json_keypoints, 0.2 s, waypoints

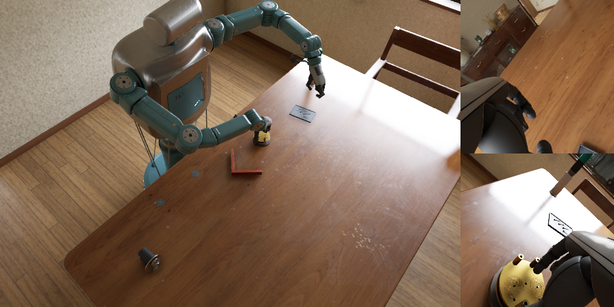R 436 178 810, -4 1 -100, 3 100 0, 35, tips 15 11 125, 16 78 126, 6 45 63. L 518 440 932, 0 0 -100, -94 33 0, 22, tips 17 -21 106, 17 -73 108, 6 -43 74. Base. Camera 1024 -719 2031, -40 46 -79, 75 66 1
{"right": {"points": [440.3, 176.9, 930.3, 435.0, 150.0, 810.3, 436.8, 205.3, 810.5], "thumb": [15.0, 11.0, 124.8], "index": [15.8, 77.8, 125.6], "middle": [6.4, 44.9, 62.8]}, "left": {"points": [518.0, 439.7, 1052.2, 498.2, 446.5, 932.2, 537.5, 432.6, 932.2], "thumb": [16.7, -21.3, 106.4], "index": [16.6, -72.6, 107.6], "middle": [6.2, -43.4, 74.0]}, "base": [0.0, 0.0, 0.000]}

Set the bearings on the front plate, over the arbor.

{"right": {"points": [439.7, 177.7, 930.3, 434.4, 153.2, 810.2, 436.1, 203.8, 810.5], "thumb": [15.0, 13.7, 123.8], "index": [15.0, 79.2, 125.0], "middle": [6.3, 44.4, 67.4]}, "left": {"points": [518.1, 440.1, 1051.9, 498.2, 446.8, 931.9, 537.8, 432.9, 931.9], "thumb": [17.1, -20.6, 106.5], "index": [16.7, -72.3, 107.5], "middle": [6.2, -43.4, 74.1]}, "base": [0.0, 0.1, 0.000]}
